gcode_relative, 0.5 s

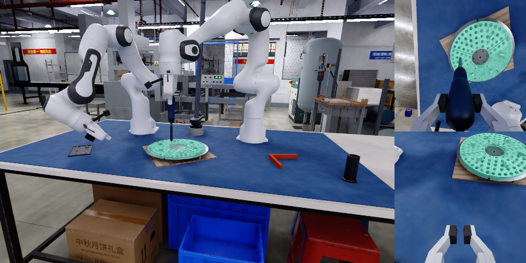R 496 -318 89, -55 56 -62, 71 70 0, 10. L 484 -2 270, 0 0 -100, -97 -25 0, 36. Camera 1406 326 380, -95 -21 -24, -22 97 1

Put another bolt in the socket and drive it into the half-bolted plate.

T1 G91 G1 X-12.2 Y-49.9 Z-7.2 A-11.2 B-11.2 C12.6 S9.7
T2 G91 G1 X-0.3 Y58.4 Z-29.5 A0.0 B0.0 C0.0 S26.6
